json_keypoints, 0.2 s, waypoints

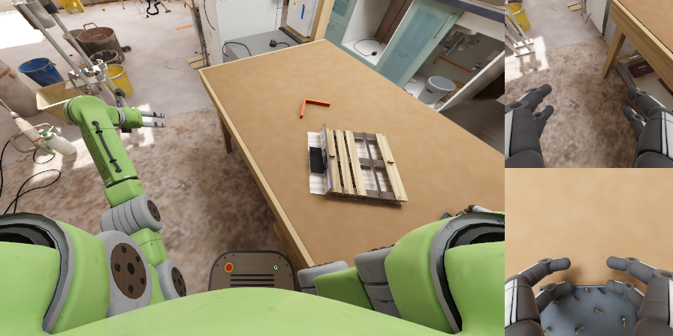R 234 -715 775, 28 -41 -86, -82 -57 0, 46, tips 18 -31 131, 18 31 131, -18 32 130, -18 -31 130. L 631 427 849, 67 1 -74, 2 -100 0, 112, tips 18 64 146, 18 -64 147, -18 -64 146, -18 64 147. Base. Head 0 58. Camera 101 -1 1341, 53 0 -85, 0 -100 0
{"right": {"points": [200.4, -665.4, 878.4, 261.7, -696.3, 774.5, 207.1, -734.0, 774.7], "thumb": [18.4, -31.2, 130.8], "index": [18.4, 31.2, 131.1], "middle": [-18.4, 31.6, 130.3], "ring": [-18.4, -31.2, 130.3]}, "left": {"points": [550.4, 425.4, 937.2, 632.6, 361.0, 848.7, 629.9, 492.8, 848.4], "thumb": [18.4, 64.1, 146.5], "index": [18.4, -63.7, 146.6], "middle": [-18.4, -64.4, 146.4], "ring": [-18.4, 64.3, 146.9]}, "base": [0.0, 0.0, 0.000], "head": [0.000, 1.011]}

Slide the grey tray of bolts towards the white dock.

{"right": {"points": [198.3, -663.8, 873.3, 259.0, -694.2, 769.0, 204.9, -731.7, 769.2], "thumb": [18.4, -30.6, 130.8], "middle": [-18.4, 28.4, 130.7], "ring": [-18.4, -30.6, 131.3]}, "left": {"points": [549.9, 425.3, 937.2, 632.5, 360.8, 849.1, 629.5, 492.8, 848.6], "index": [18.4, -64.1, 146.6], "middle": [-18.4, -64.2, 146.4]}, "base": [0.1, 0.0, 0.000]}
